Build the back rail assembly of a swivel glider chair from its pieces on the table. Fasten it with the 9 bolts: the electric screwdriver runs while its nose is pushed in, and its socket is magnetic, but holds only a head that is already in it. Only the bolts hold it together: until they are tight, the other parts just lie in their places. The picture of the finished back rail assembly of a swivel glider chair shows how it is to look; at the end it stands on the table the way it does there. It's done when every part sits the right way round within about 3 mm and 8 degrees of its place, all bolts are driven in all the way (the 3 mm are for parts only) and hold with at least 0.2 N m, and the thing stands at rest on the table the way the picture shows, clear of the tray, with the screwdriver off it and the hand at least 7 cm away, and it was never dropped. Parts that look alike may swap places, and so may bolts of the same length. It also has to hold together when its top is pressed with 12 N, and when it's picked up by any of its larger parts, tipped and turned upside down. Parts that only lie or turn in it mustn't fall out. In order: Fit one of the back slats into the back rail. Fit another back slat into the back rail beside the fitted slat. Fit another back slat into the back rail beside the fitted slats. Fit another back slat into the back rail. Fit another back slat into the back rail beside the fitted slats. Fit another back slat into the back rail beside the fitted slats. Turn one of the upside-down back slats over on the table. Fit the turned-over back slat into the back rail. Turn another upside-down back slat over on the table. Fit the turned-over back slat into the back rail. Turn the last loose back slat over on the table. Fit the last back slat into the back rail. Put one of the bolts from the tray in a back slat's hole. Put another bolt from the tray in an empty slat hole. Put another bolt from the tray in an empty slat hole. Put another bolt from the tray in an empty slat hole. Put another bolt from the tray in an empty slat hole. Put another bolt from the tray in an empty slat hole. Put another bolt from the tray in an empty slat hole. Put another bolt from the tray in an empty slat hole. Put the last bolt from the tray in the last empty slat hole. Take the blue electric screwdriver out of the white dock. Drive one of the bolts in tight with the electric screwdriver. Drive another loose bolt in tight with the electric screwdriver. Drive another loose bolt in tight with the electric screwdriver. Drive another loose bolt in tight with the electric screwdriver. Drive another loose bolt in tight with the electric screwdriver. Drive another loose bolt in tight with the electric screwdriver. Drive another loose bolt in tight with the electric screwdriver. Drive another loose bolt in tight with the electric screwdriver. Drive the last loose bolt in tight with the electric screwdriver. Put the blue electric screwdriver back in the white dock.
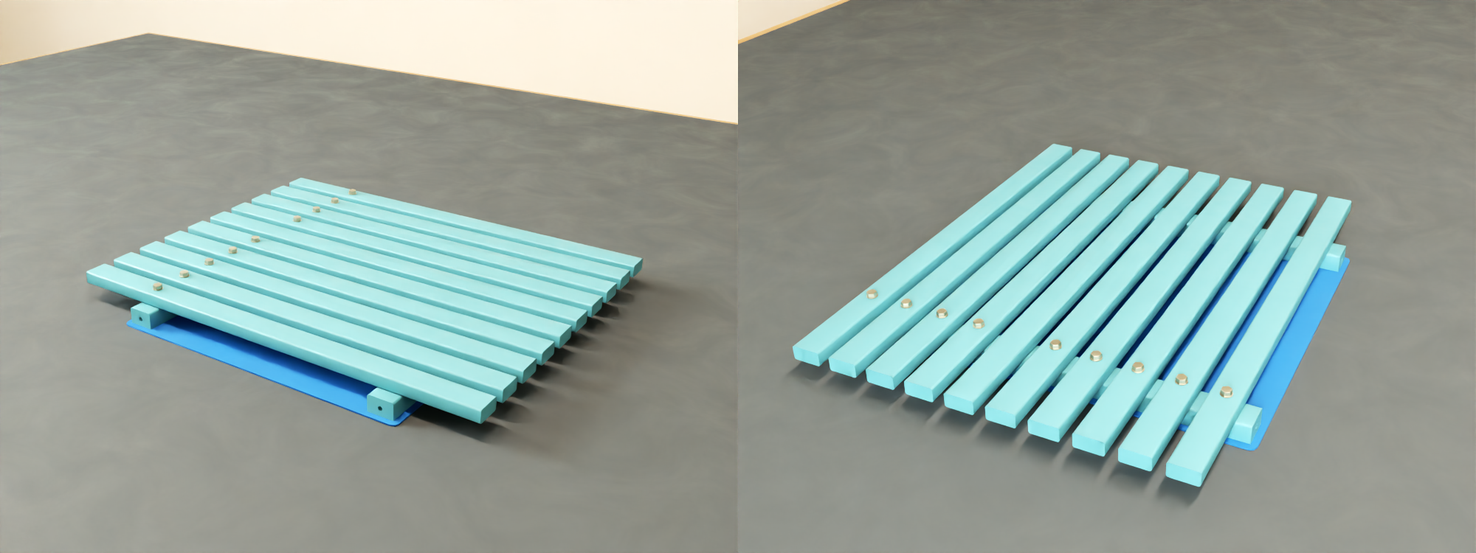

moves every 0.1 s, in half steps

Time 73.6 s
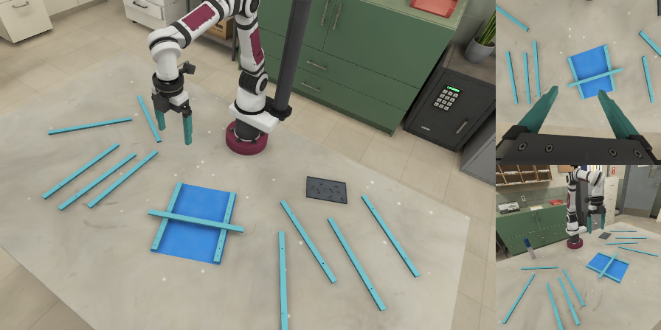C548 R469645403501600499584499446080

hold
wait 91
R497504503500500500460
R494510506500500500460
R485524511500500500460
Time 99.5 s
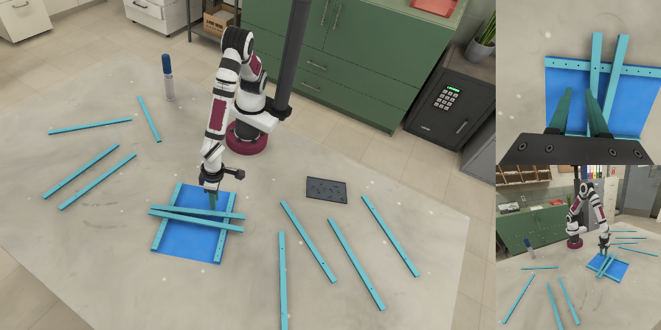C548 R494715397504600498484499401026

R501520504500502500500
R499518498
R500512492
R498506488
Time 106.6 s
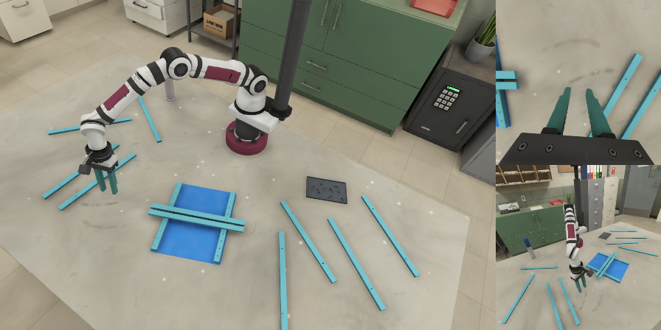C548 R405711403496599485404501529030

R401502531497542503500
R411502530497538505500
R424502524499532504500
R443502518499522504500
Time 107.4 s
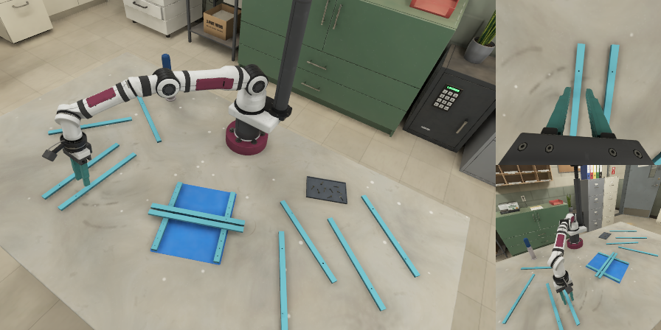C548 R385711411489598485418500557030

hold
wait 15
R500500500500500500503
R501508502
R504520505
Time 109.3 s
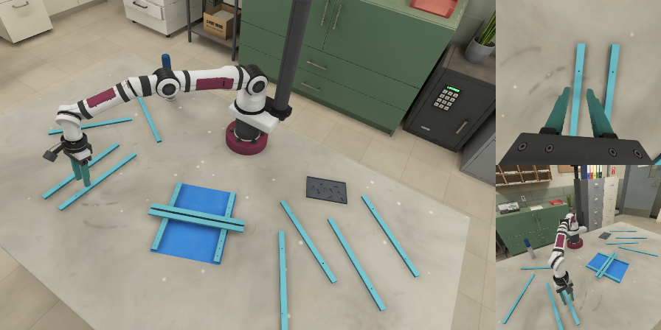C548 R385712411489598485418500557033

R506530506500500500495
R507538508
R506536506
R503528503
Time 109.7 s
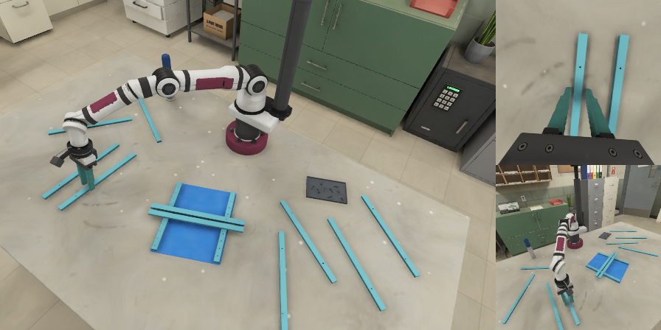C548 R386719413489598485418500557028

R500518500
R500512500
hold
hold
R500504500500500500473
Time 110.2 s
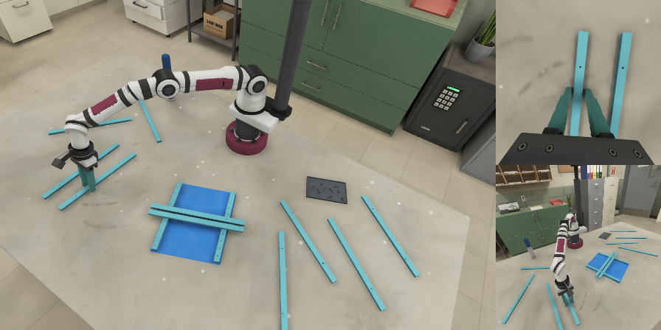C548 R386721413489598485418499557028

hold
hold
hold
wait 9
R499492498
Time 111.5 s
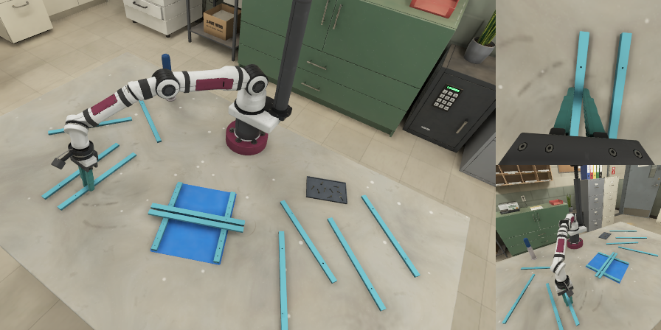C548 R386721413489598485418499557017

R499478498
R504456499
R511444496500496500500
R527452492502490499500
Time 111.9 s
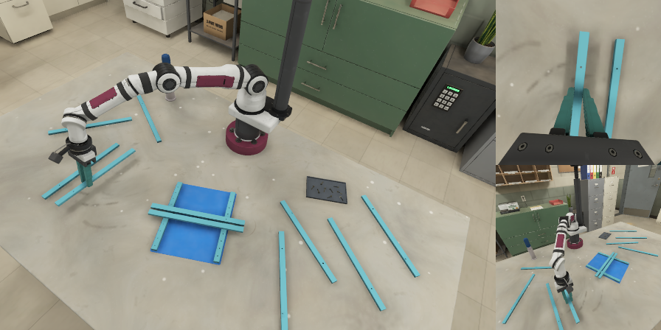C548 R387713412489598485417499556017

R545468484501482497500
R567484475499472498500
R585494469499462498500
R597496467499456498500
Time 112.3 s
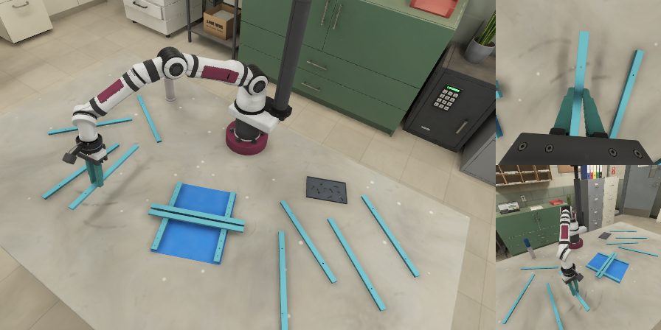C548 R400708407491598483408499539017

R606498469501452497500
R608500470501452497500
R609500472499450498500
R610500476499446498500
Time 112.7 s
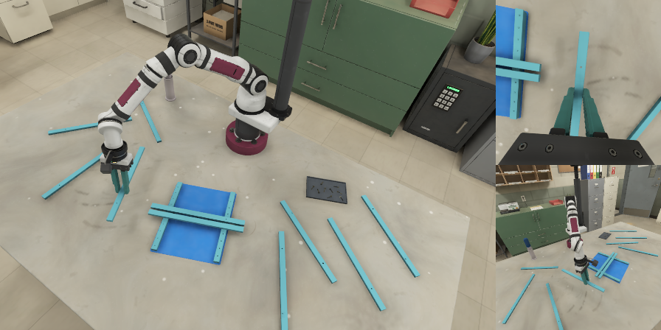C548 R422708400497598481400498504017

R610498478501444496500
R608498483501444496500
R609500487499442496500
R610500489499438498500
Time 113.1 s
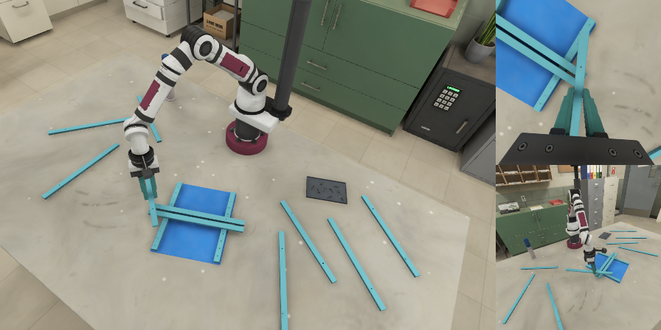C548 R446708395505598481407498463017

R610500490501436497500
R611498492501434496500
R610494497499432496500
R609496499499428496500
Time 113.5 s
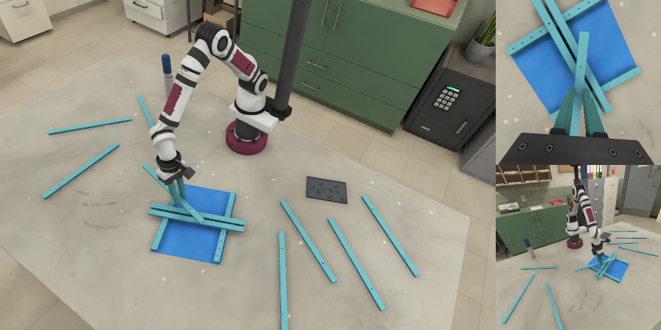C548 R470707393514598486436498424017

R605500500501426496500
R593500502501434496500
R574502502501444497500
R551514501501460497500
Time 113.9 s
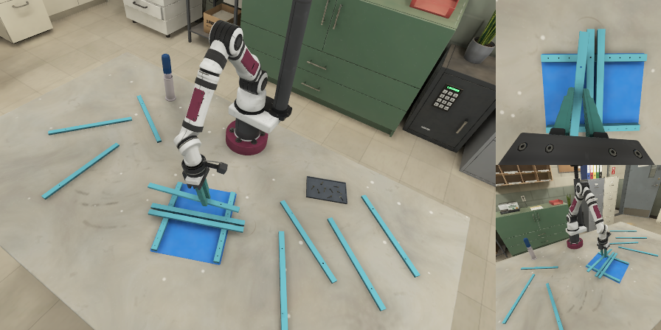C548 R490707393519598495479499402017

R532524501499476498500
R515526500499490498500
R504522499
R500514500
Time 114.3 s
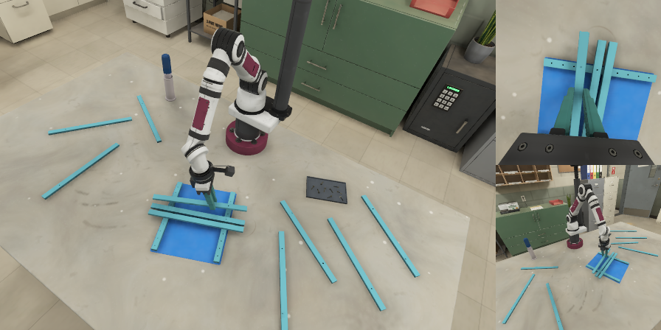C548 R494713393521598497489499401017

hold
R500500500
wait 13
R500502500
R500506500500498500500
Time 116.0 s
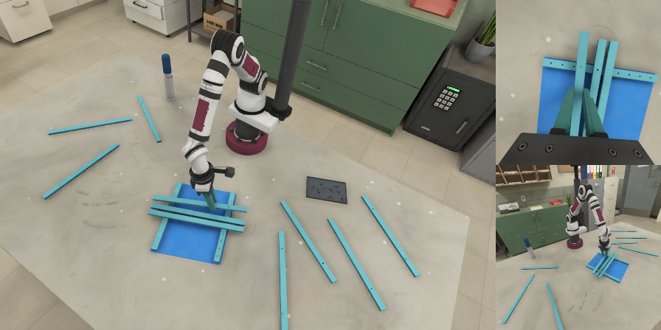C548 R494713393521598497489499401017

R499510498
R497510499
R500508500
R500508500
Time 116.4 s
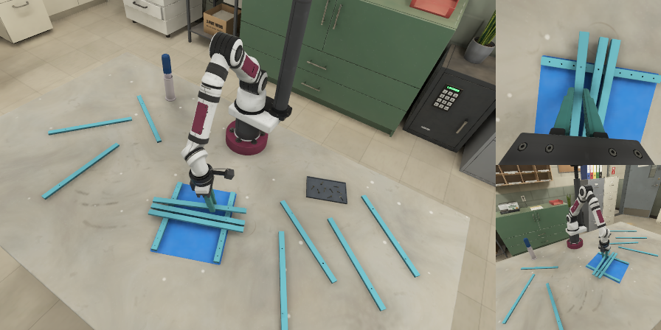C548 R494715393521598497490499401017

R500508500
hold
R500502500
R498502501
R497502499
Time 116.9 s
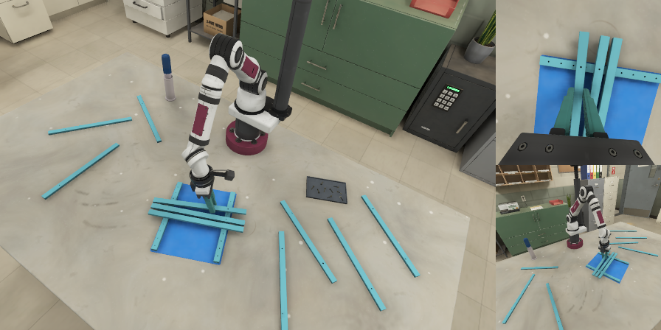C548 R494717393520598497490499401017

hold
R499502496
R501504497
hold
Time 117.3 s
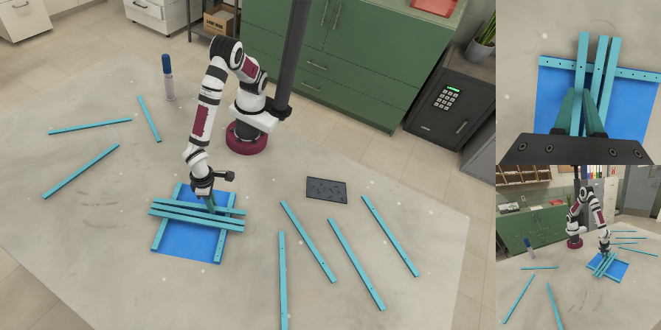C548 R494717393520598497489499401017

R503502501
hold
R501502504
hold
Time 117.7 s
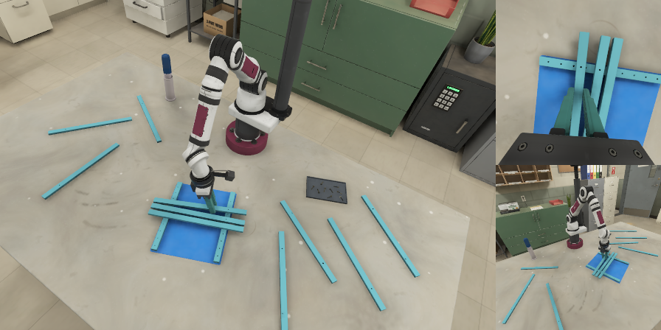C548 R494717393520598497490499401017

R499502503
R498502501
R496502499
hold
R497502497
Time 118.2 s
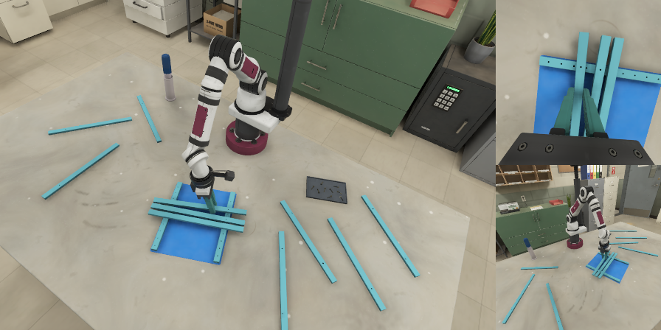C548 R494718393521598497490499401017

hold
R499502496
R499502498
R500502500
R501504504498496501500
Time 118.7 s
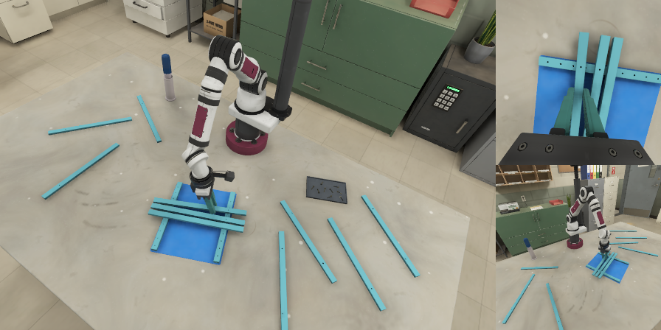C548 R494718393521598497489499401017

R500504506
R500504506500496500500
R499504504502496499500
hold
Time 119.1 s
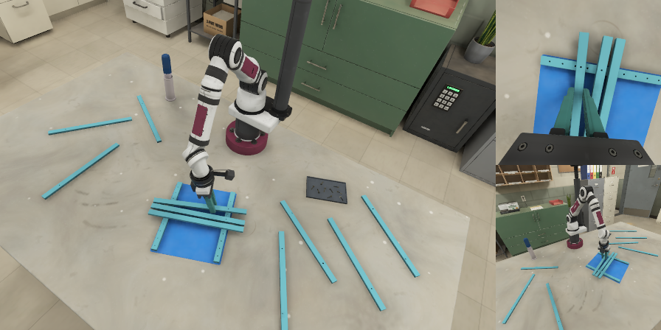C548 R494718394521598497492499400017

hold
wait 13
R499504503500498500515
R499504503500498500509
hold
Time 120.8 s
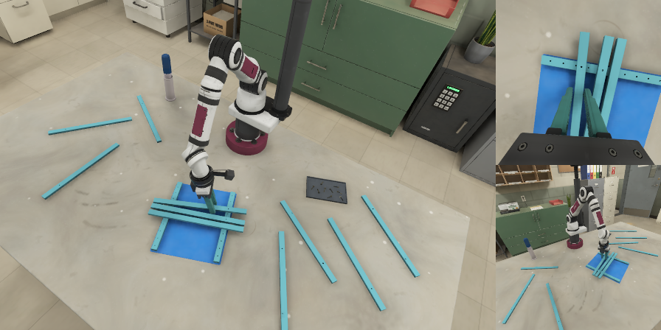C548 R494718394521598497492499400026

R500504500
hold
R500492500
R500480500
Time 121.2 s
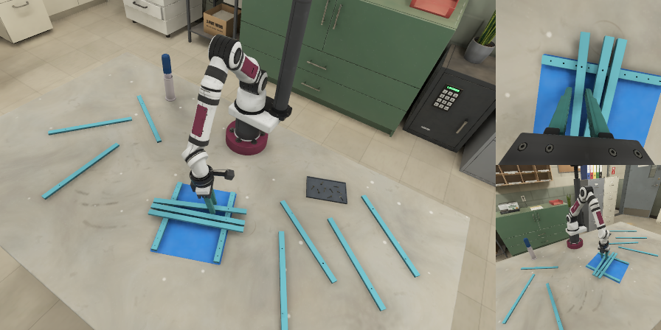C548 R494717394521598497493499400026

R501478502
R501482502
R501486510500504500500
R503492524500508500500
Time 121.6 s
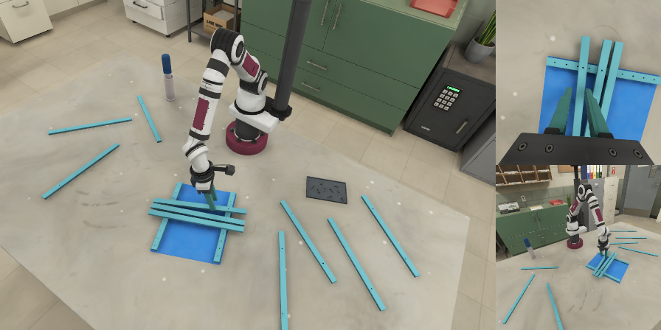C548 R494713396521598497491499400026

R506498532500510500500
R507502536502510499500
R505508528502508499500
R503514516
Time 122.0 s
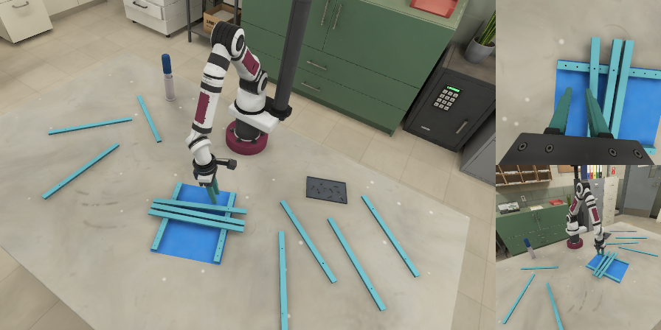C548 R495714402521598496484499401026

R500518508500502500500
R501520504
R499514498
R500508492
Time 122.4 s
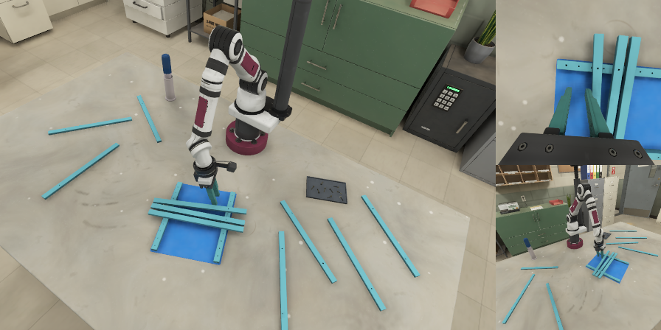C548 R495718402521598496484499401026

R498504488
R498500486
R498500488
R500500492
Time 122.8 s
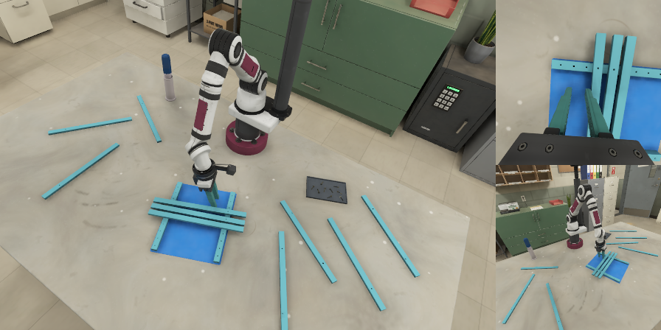C548 R495718400521598496484499401026

R498500494
R499500496
hold
hold
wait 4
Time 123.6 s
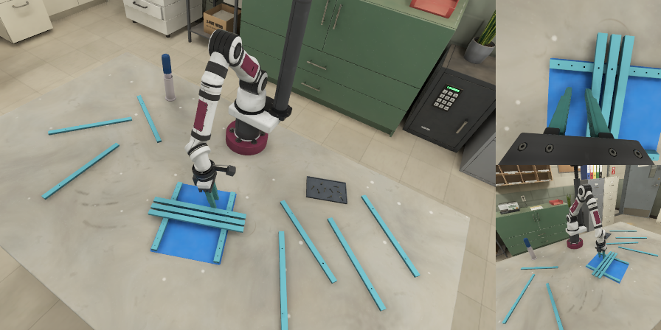C548 R495718399521598495484499401026

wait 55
R499496504
R500480506
R499458504
R492452507500496500500
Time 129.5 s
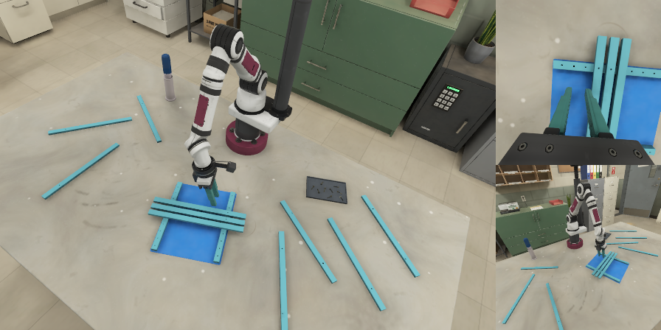C548 R495714400521598495484499401026

R481462512500490500500
R462478520501480502504
R443492533501468504500
R426500546501458504500
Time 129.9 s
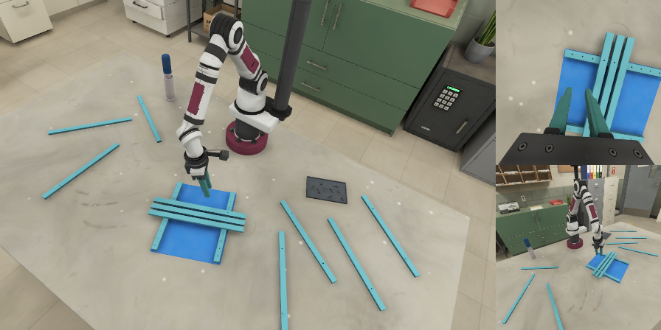C548 R487708405520598498498498400030

R417504556502452506500
R412504561500448506500
R409504564500446506500
R413504569500446508500
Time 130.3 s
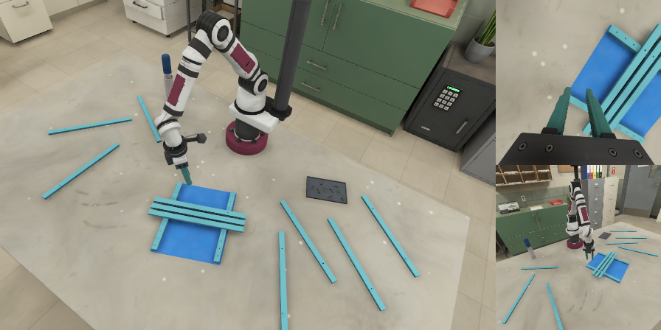C548 R469708417517599503535497406030

R420504571500448508500
R422504573500448506500
R425502574500448506500
R427502575500450506500
